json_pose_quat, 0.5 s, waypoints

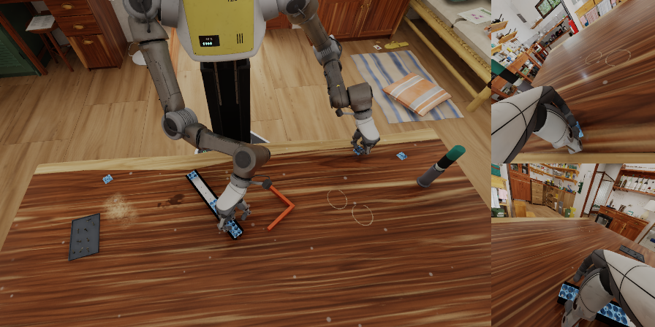R 669 -11 74, 27 15 -95, 49 -87 0, 23, tips 15 23 122, 17 78 124, 7 47 80, -11 43 71. L 393 508 25, -3 1 -100, -92 -39 2, 0, tips 18 -40 122, 19 -58 123, 7 -49 68, -11 -46 60. Base. Camera 975 4 869, -56 4 -83, 10 99 -2
{"right": {"position": [0.669, -0.011, 0.074], "rotation": [0.040, -0.955, -0.252, -0.154], "gripper": 0.023, "thumb": [0.015, 0.023, 0.122], "index": [0.017, 0.078, 0.124], "middle": [0.007, 0.047, 0.080], "ring": [-0.011, 0.043, 0.071]}, "left": {"position": [0.393, 0.508, 0.025], "rotation": [0.005, 0.834, -0.551, -0.014], "gripper": 0.000, "thumb": [0.018, -0.040, 0.122], "index": [0.019, -0.058, 0.123], "middle": [0.007, -0.049, 0.068], "ring": [-0.011, -0.046, 0.060]}, "base": [0.000, 0.000, 0.000]}

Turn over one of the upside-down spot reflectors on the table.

{"right": {"position": [0.669, -0.011, 0.073], "gripper": 0.024, "thumb": [0.015, 0.024, 0.123], "middle": [0.007, 0.047, 0.081]}, "left": {"position": [0.393, 0.507, 0.026], "rotation": [-0.049, 0.829, -0.548, -0.096], "thumb": [0.018, -0.048, 0.119], "index": [0.020, -0.052, 0.119], "ring": [-0.011, -0.046, 0.061]}}
